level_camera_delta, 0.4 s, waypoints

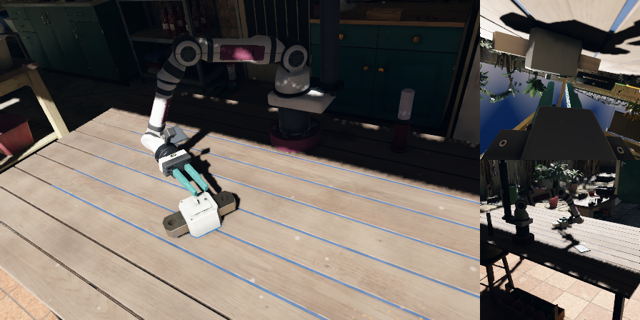R -189 564 669, 60 21 -77, 77 12 63, 22. Camera 650, -8 59 80, 99 14 0

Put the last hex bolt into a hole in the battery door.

R467494563522541512501
